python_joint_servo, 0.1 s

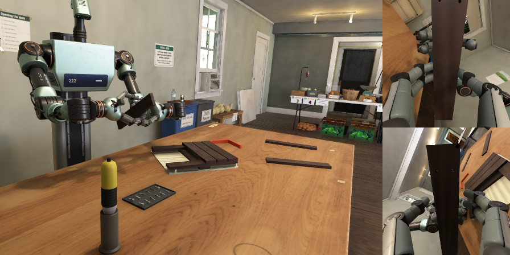R joints 44 0 58 89 -92 72, 626 -8 1007, -2 100 -3, 50 -2 -87, 66, tips 0 -42 145, 12 41 146, -12 41 147. L joints 31 1 74 91 -89 74, 580 10 981, 2 -100 2, -51 1 86, 41, tips 0 29 145, 12 -30 146, -12 -30 146. Torso joints 641. Base. Camera 1528 -589 1168, -70 68 -21, 69 72 5
right.servo_j([0.766, 0.008, 1.019, 1.553, -1.606, 1.258])
right.gripper.move(0.066)
right.move_thumb(0.000, -0.042, 0.145)
right.move_index(0.012, 0.041, 0.146)
right.move_middle(-0.012, 0.041, 0.147)
left.servo_j([0.533, 0.010, 1.285, 1.591, -1.545, 1.286])
left.gripper.move(0.041)
left.move_thumb(0.000, 0.029, 0.145)
left.move_index(0.012, -0.030, 0.146)
left.move_middle(-0.012, -0.030, 0.146)
torso.move(0.641)
base.move(0.000, 0.000, 0.000)

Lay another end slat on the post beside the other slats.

right.servo_j([0.765, 0.014, 1.019, 1.557, -1.609, 1.258])
left.gripper.move(0.026)
left.move_thumb(0.000, 0.007, 0.138)
left.move_index(0.012, -0.011, 0.141)
left.move_middle(-0.012, -0.012, 0.141)
